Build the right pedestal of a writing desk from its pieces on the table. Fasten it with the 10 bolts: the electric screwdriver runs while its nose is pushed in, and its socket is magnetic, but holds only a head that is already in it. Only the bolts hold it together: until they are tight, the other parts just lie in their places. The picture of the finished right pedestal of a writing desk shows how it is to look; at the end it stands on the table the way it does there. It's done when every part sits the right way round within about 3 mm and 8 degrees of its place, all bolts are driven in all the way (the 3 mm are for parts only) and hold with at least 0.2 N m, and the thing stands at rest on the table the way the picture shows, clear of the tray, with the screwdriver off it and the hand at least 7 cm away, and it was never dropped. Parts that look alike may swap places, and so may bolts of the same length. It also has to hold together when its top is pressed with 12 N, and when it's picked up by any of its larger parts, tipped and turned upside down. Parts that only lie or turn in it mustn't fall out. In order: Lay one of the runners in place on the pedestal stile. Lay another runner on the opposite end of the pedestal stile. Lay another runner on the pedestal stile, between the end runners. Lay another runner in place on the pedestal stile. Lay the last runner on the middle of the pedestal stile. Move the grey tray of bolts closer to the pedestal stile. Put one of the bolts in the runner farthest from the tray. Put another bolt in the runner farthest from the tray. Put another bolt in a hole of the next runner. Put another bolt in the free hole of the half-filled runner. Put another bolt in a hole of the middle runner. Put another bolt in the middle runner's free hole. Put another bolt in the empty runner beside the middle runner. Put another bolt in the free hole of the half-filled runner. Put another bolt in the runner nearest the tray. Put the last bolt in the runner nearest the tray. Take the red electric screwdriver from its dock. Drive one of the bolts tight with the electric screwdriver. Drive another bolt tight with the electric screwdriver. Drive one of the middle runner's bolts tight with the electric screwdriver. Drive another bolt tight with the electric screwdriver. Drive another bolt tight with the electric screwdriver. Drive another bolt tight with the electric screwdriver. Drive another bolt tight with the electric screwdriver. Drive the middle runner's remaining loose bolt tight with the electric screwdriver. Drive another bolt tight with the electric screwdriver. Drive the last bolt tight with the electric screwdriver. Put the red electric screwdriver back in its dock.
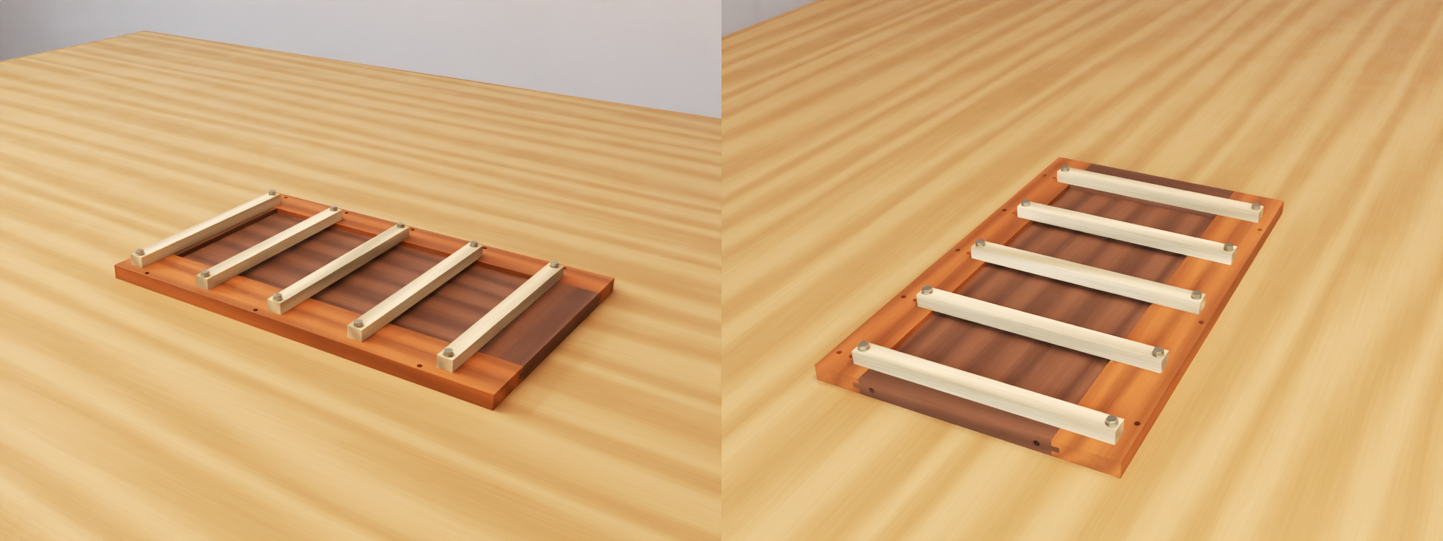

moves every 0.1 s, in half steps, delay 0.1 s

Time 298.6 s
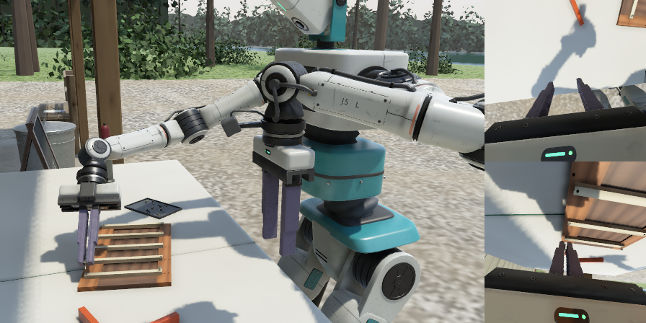C517 R421623460511571430599499516006e464568563 L516591421500600500463500593056e584537392

hold
hold
hold
hold
hold
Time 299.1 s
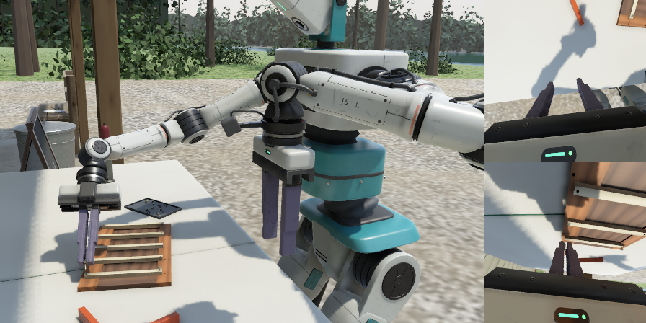C517 R421623460511571430599499516006e464568563 L516591421500600500463500593056e584537392

hold
hold
hold
hold
hold
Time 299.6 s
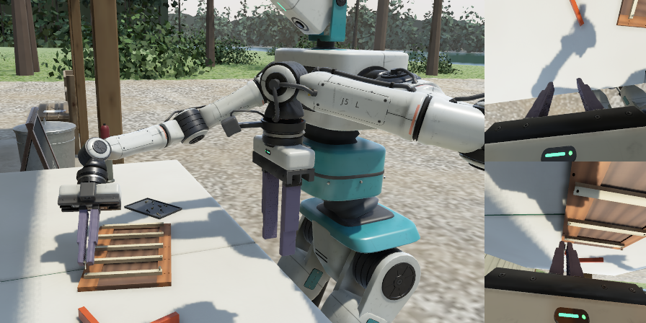C517 R421623460511571430599499516006e464568563 L516591421500600500463500593056e584537392

hold
hold
R500504500
R500508500
R502510501
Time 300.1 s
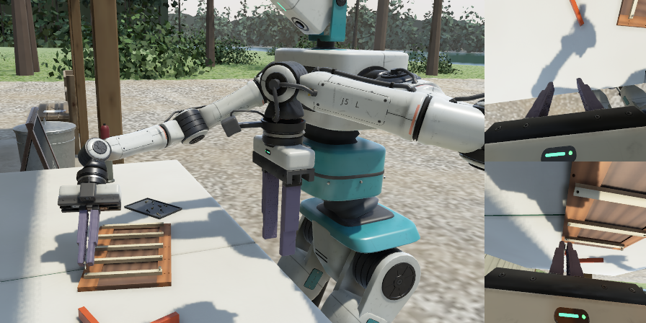C517 R421623460511571430599499516006e464568563 L516591421500600500463500593056e584537392

R502510501501500498500
R499510502
R500508500
R500508500
R500506500
